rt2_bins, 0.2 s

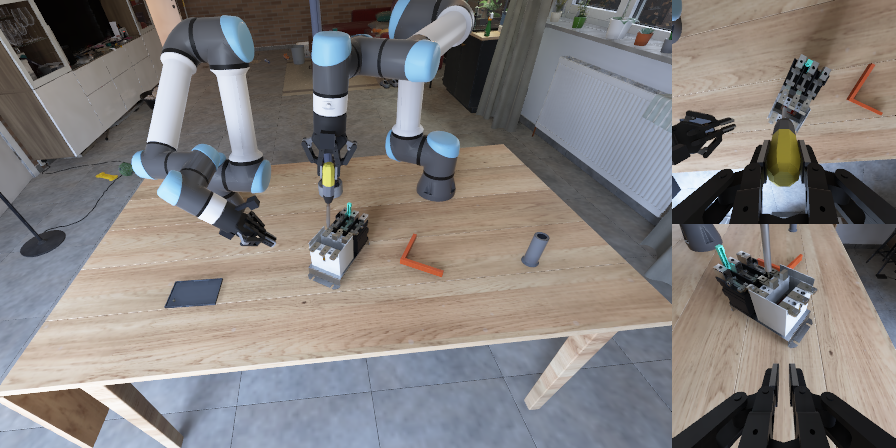R 420 -199 151, 1 71 -71, 100 0 2, 11. L 395 -8 343, -1 -9 -100, 16 98 -9, 30. Camera 1102 -23 760, -76 2 -65, 8 100 -6

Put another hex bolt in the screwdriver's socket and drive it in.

0 128 128 128 128 128 128 222 126 133 122 139 128 149 255
